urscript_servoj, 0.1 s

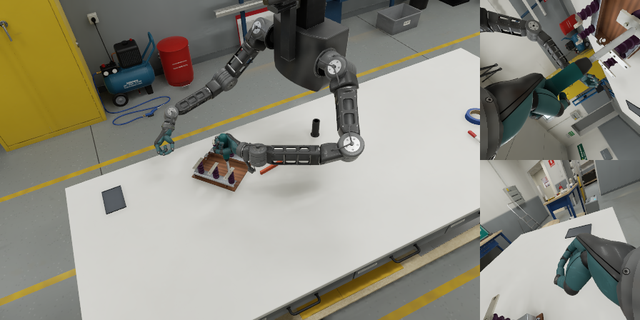R joints 33 20 -17 58 79 -44 8, 706 -186 113, 9 85 -52, 99 -14 -5, 0, tips 18 39 106, 19 50 107, 7 44 70, -10 40 62. L joints 41 49 -54 99 -38 29 7, 602 78 295, 85 -53 -5, 53 84 4, 0, tips 36 -63 103, 20 -36 69, 6 -35 68, -9 -32 62. Torso joints 385. Base. Camera 1079 1095 1340, -36 -60 -71, -81 59 -8
servoj([0.5761, 0.3445, -0.2994, 1.0047, 1.3867, -0.7633, 0.1334]) # right
rq_move(255) # right
set_thumb([0.018, 0.039, 0.106]) # right
set_index([0.019, 0.050, 0.107]) # right
set_middle([0.007, 0.044, 0.070]) # right
set_ring([-0.010, 0.040, 0.062]) # right
servoj([0.7213, 0.8521, -0.9445, 1.7296, -0.6637, 0.5098, 0.1252]) # left
rq_move(255) # left
set_thumb([0.036, -0.063, 0.103]) # left
set_index([0.020, -0.036, 0.069]) # left
set_middle([0.006, -0.035, 0.068]) # left
set_ring([-0.009, -0.032, 0.062]) # left
set_torso([0.385])
set_base([0.000, 0.000, 0.0000])

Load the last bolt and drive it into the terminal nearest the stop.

servoj([0.5743, 0.3455, -0.2993, 1.0077, 1.3863, -0.7635, 0.1351]) # right
set_thumb([0.017, 0.040, 0.106]) # right
set_index([0.019, 0.049, 0.107]) # right
set_ring([-0.010, 0.040, 0.063]) # right
servoj([0.7015, 0.8437, -0.9306, 1.7233, -0.6570, 0.5148, 0.0991]) # left
set_thumb([0.035, -0.065, 0.102]) # left
set_index([0.021, -0.044, 0.057]) # left
set_middle([0.005, -0.046, 0.059]) # left
set_ring([-0.010, -0.041, 0.054]) # left
set_base([0.000, 0.000, -0.0003])
